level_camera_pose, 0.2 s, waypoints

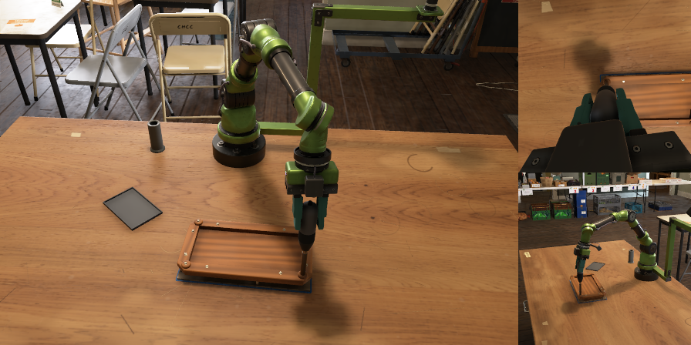R 106 620 639, 1 97 -23, -100 0 -4, 35. Camera 830, 1 61 79, 100 -1 0
R526655410501597477400500496035

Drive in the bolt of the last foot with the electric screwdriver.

R527651411501597477400500496025
